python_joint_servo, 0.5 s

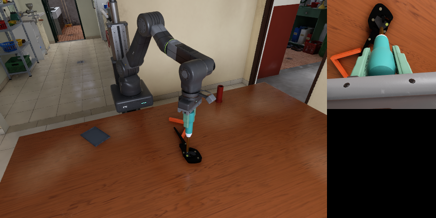R joints -17 53 46 0 81 -17, 710 135 205, -2 -1 -100, 57 -82 0, 37. Torso joints 420. Base. Camera 1301 -163 703, -80 25 -55, 33 94 -4
arm.servo_j([-0.305, 0.926, 0.811, -0.006, 1.412, -0.297])
arm.gripper.move(0.037)
torso.move(0.420)
base.move(0.000, 0.000, 0.000)

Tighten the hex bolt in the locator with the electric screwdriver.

arm.servo_j([-0.305, 0.918, 0.835, -0.006, 1.387, -0.298])
arm.gripper.move(0.028)
